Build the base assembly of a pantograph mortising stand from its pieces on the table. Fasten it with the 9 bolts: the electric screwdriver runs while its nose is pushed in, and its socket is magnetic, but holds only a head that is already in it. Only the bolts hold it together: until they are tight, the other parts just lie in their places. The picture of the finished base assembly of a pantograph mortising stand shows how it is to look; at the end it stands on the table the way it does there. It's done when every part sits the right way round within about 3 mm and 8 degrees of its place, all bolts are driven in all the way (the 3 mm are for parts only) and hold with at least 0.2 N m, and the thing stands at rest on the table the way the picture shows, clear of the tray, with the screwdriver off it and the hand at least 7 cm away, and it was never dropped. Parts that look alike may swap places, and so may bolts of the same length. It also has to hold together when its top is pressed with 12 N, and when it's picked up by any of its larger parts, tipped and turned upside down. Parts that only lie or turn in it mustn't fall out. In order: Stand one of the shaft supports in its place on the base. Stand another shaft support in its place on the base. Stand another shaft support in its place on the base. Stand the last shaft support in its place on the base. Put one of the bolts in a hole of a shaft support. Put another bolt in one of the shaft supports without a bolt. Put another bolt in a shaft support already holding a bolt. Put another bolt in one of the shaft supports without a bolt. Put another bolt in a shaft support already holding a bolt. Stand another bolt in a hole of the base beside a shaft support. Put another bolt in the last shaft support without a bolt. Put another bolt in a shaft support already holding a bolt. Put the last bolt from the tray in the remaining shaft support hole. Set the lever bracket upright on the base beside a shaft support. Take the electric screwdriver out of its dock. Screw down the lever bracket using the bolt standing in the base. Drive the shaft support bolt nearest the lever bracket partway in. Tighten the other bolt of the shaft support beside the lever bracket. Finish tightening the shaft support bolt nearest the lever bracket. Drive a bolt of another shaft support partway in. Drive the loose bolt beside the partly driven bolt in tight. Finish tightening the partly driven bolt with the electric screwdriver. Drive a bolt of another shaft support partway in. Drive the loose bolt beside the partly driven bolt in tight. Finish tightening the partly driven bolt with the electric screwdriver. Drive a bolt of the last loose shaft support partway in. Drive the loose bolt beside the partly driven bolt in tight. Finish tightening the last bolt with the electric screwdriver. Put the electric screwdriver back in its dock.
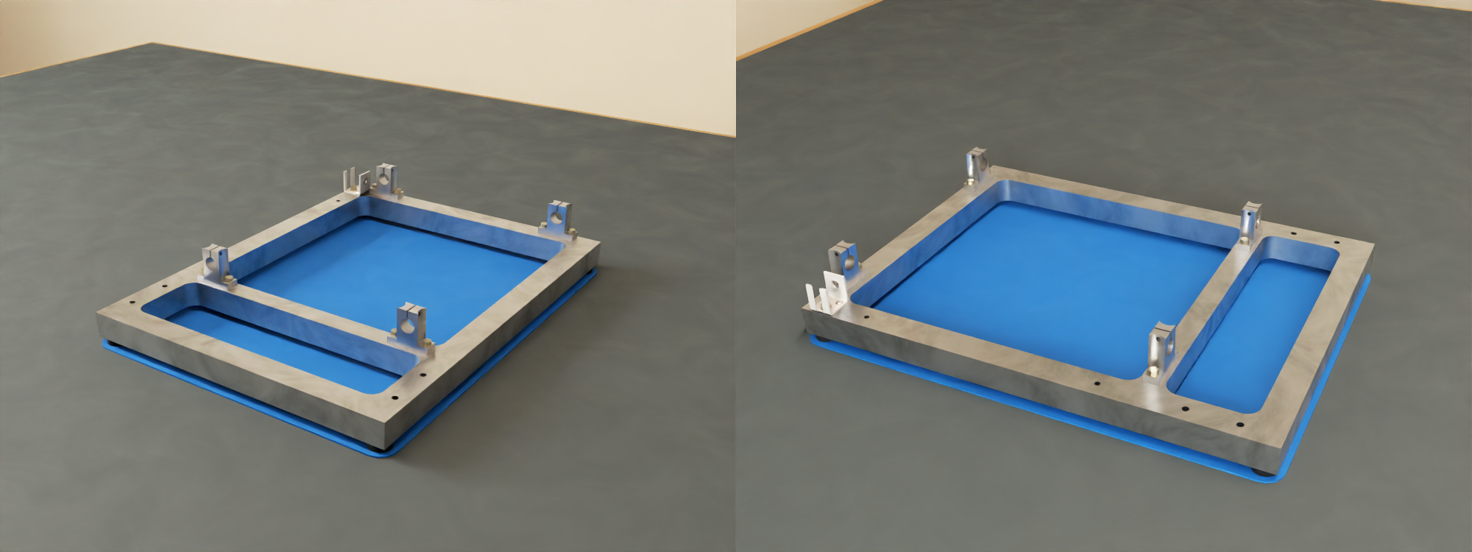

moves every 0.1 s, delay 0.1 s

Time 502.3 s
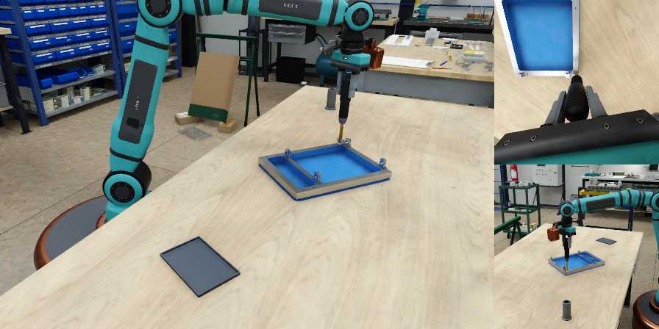C527 R575587538499600499441500581035

hold
hold
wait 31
R499500499
R499496499
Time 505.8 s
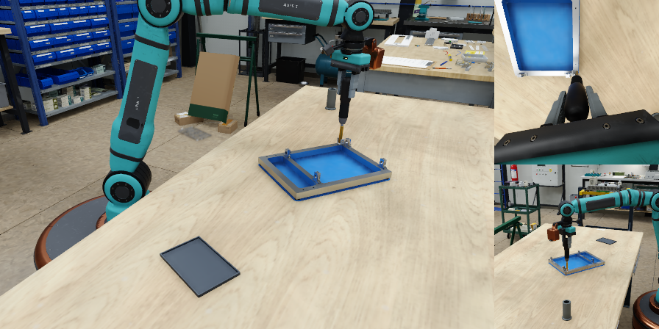C527 R575587538499600499441500581035

R499486499
R498475499
R499461499
R500447498
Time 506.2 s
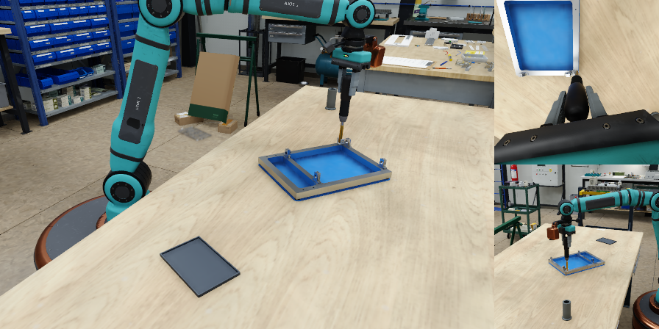C527 R575585538498600499441500581035

R505448495
R511458491
R512480490
R509504492
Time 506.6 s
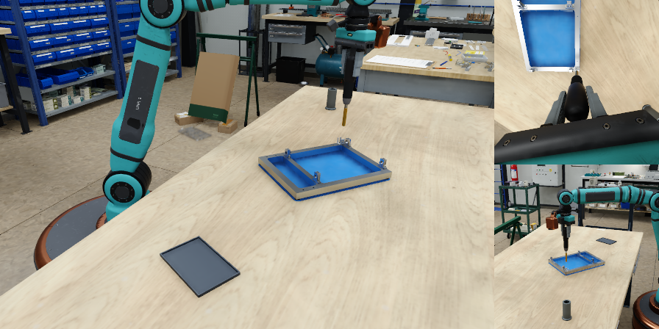C527 R577568536499600499441500581035

R504519496
R501521499
R500514500
hold
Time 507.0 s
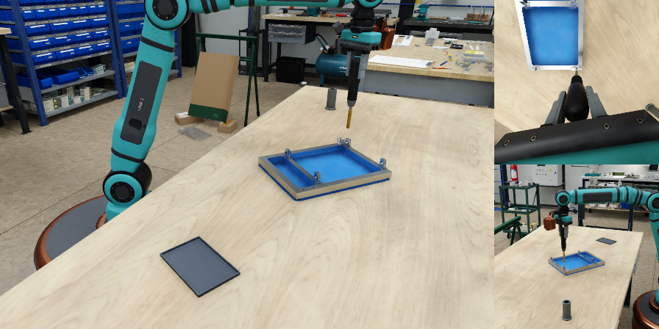C527 R579574535498600498441500581035

hold
hold
hold
hold
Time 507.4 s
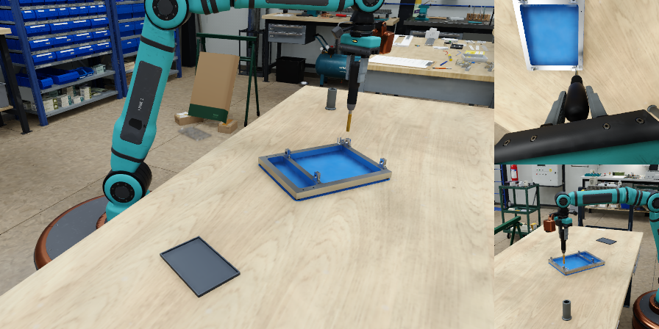C527 R580575535499600498441500581035

hold
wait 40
R498498499
R497500499
R495502499
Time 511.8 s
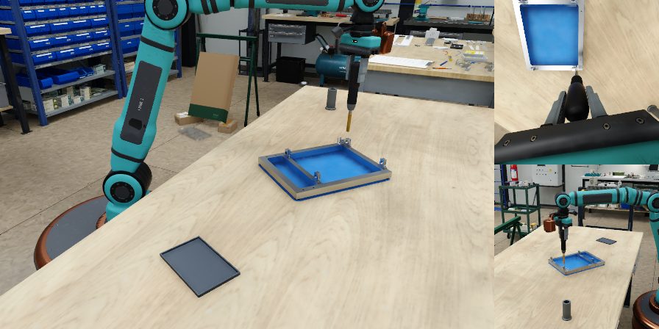C527 R579575535499600498441500581035

R495504499
R495504499
R497505499
R498505499
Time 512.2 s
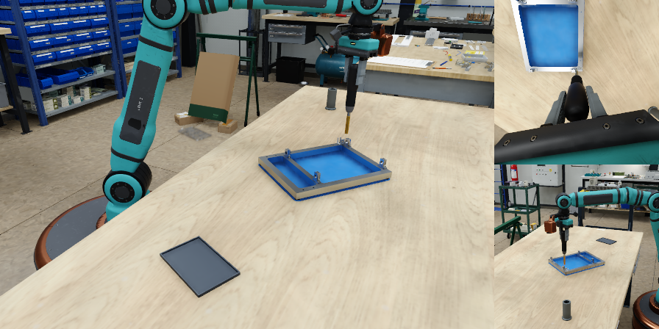C527 R578577535499600498441500581035

R498506499
R498506499
R499505499
R499504499
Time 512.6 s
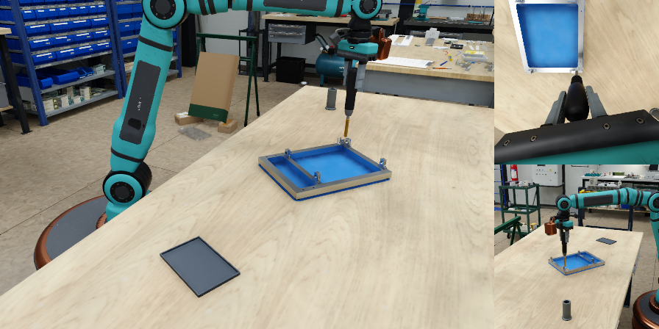C527 R578580535499600498441500581035

R500504498
R499505498
R499505498
R498504499
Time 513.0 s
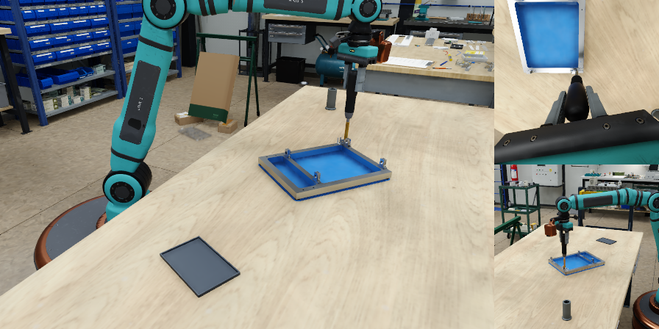C527 R578582534498600498441500581035

R498503499
hold
hold
hold
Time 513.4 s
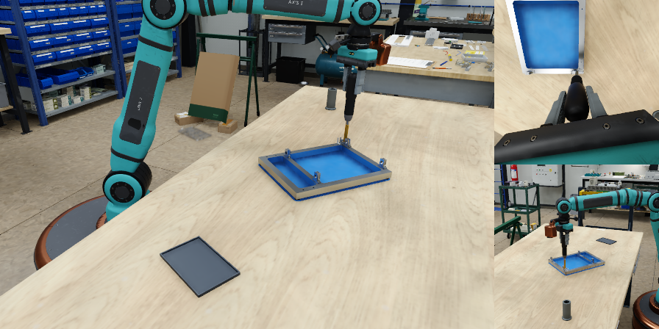C527 R578584534499600499441500581035

hold
hold
hold
hold
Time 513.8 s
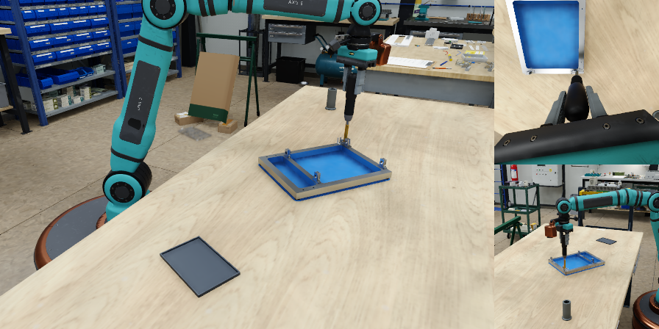C527 R578584534499600499441500581035

hold
R499499500
R499500500
R499501500
R499501500
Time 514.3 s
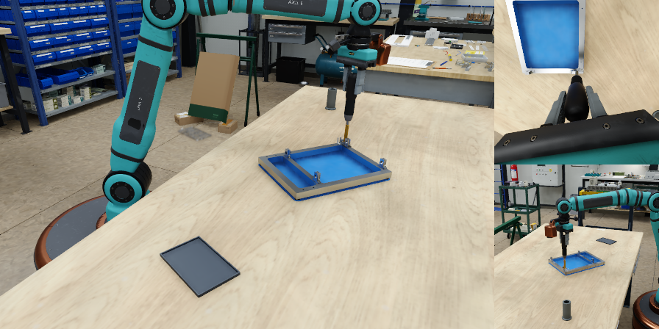C527 R578584534499600499441501581035

R500501500
hold
R500501500
R499502499
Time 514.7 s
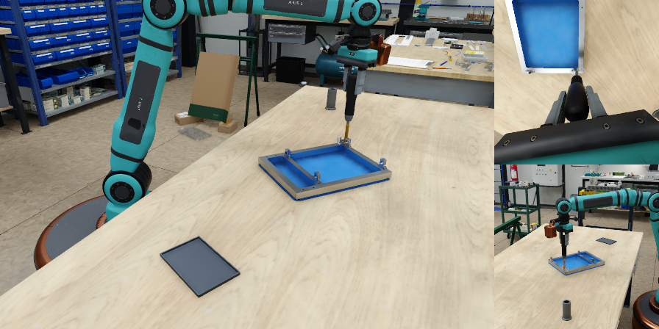C527 R579584534499600499441500581035

R499503499
R499504499
R499504499
R499505500
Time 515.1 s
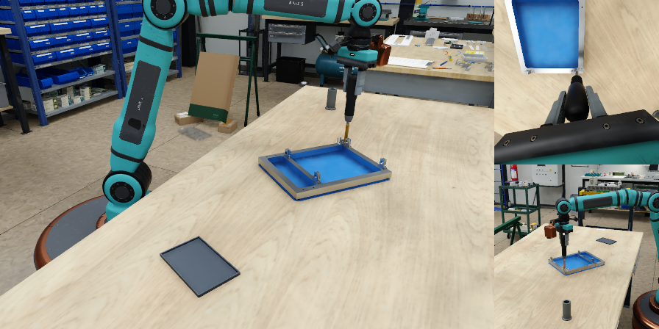C527 R579585534499600499441500581035

hold
R498503500
hold
R498503499
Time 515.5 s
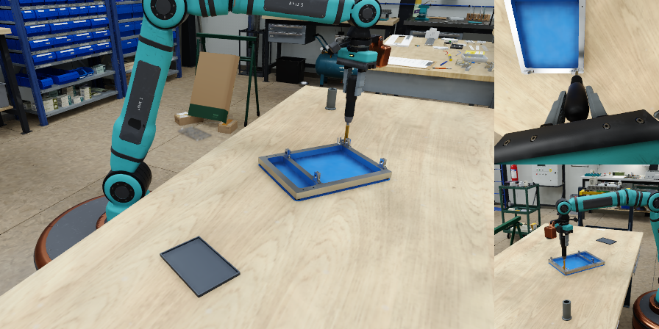C527 R579585535499600498441501581035

hold
R499503498
hold
hold
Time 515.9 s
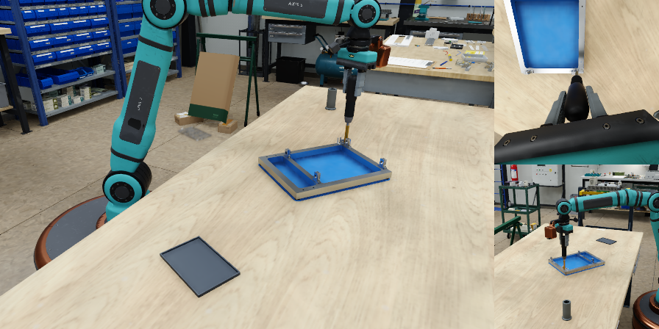C527 R579585534499600499441500581035

R499503500
hold
hold
R498503500
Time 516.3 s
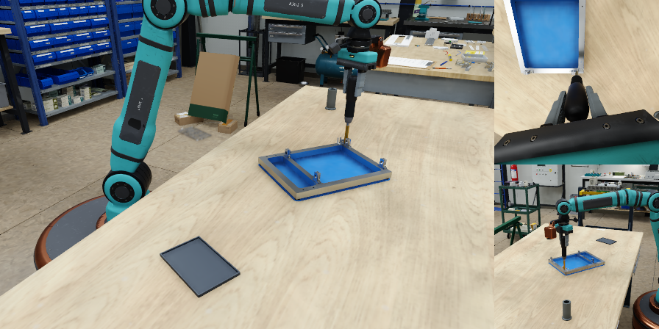C527 R579586535499600499441500581035

hold
hold
R498500499
R499498500
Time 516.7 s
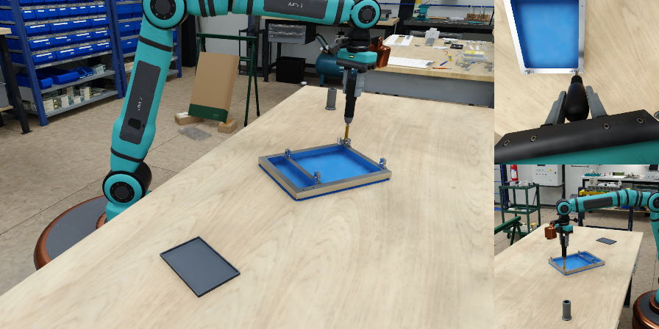C527 R579586535499600498441501581035

R499497500
hold
hold
hold
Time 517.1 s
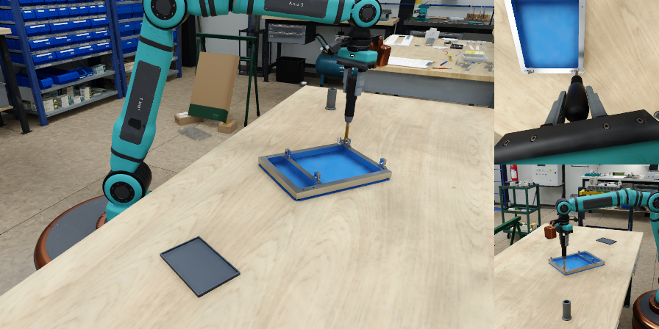C527 R579585535499600498441501581035

hold
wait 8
R498497499
R498492499
R498484499
